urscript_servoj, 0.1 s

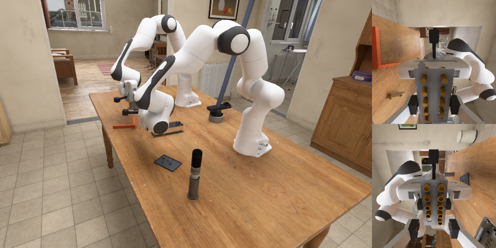R joints 2 27 14 127 100 78 -64, 547 -37 200, 0 100 0, 0 0 -100, 44. L joints 0 28 18 124 101 75 -65, 551 14 200, 1 -100 0, -1 0 100, 45. Camera 879 1028 630, -47 -76 -45, -87 50 6
servoj([0.0284, 0.4630, 0.2387, 2.2103, 1.7436, 1.3659, -1.1192]) # right
rq_move(114) # right
servoj([0.0029, 0.4952, 0.3154, 2.1709, 1.7598, 1.3101, -1.1265]) # left
rq_move(111) # left

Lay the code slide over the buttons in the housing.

servoj([0.0346, 0.4700, 0.2418, 2.1983, 1.7405, 1.3621, -1.1184]) # right
servoj([0.0027, 0.4944, 0.3155, 2.1716, 1.7602, 1.3106, -1.1268]) # left
rq_move(143) # left
